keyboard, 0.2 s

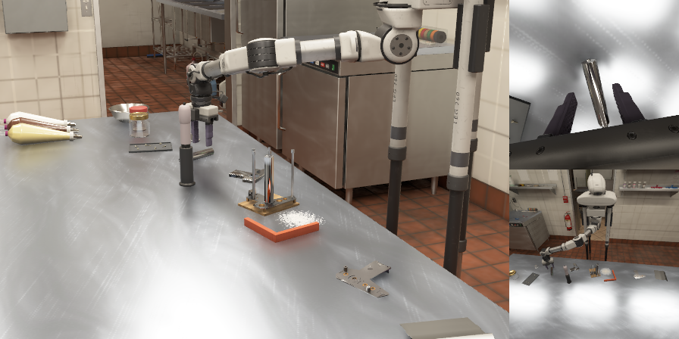R -176 591 2195, -1 100 0, 74 0 -67, 53. Base. Camera 648, 0 30 95, 100 1 0

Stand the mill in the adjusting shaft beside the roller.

> d16 f9 w17 x3
